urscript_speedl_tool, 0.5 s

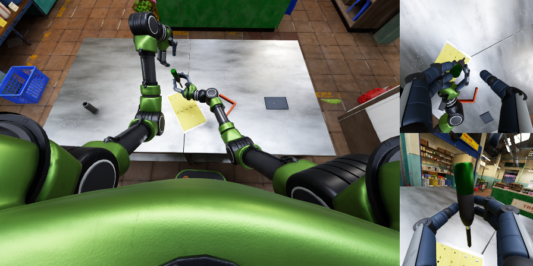R -130 647 590, -63 -8 77, 76 -26 60, 23, tips 0 -20 144, 12 20 146, -12 20 146. L -152 527 611, 0 99 16, 54 -14 83, 50, tips 0 34 145, 12 -33 147, -12 -33 147. Base. Camera 1576, 0 93 36, 100 0 0

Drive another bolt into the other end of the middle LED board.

speedl(in_tool([-0.036, -0.021, 0.022, -0.05, -0.09, 0.37]), a=5) # right
rq_move(238) # right
set_thumb([0.000, 0.000, 0.000]) # right
set_index([0.000, 0.000, 0.000]) # right
set_middle([0.000, 0.000, 0.000]) # right
speedl(in_tool([0.000, 0.000, 0.000, 0.00, 0.00, 0.00]), a=5) # left
rq_move(154) # left
set_thumb([0.000, 0.000, 0.000]) # left
set_index([0.000, 0.000, 0.000]) # left
set_middle([0.000, 0.000, 0.000]) # left
set_base([0.000, 0.000, 0.000])
